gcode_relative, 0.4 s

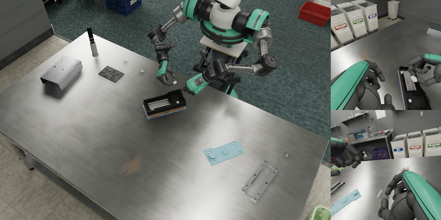R 596 -16 233, 8 78 -61, 100 -3 10, 1, tips 19 35 106, 18 59 107, 6 44 66, -10 41 59, -21 40 53. L 619 85 295, -32 -44 -84, -91 38 14, 18, tips 17 -24 107, 17 -70 108, 6 -44 74, -10 -40 66, -22 -39 60. Base. Camera 1529 556 1349, -53 -35 -77, -55 83 -1

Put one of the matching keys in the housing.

T1 G91 G1 X0.2 Y52.3 Z-3.2 A6.2 B9.8 C-18.3 S0.5
T2 G91 G1 X-10.4 Y-15.9 Z-21.9 A-1.7 B-1.3 C-2.4 S18.1
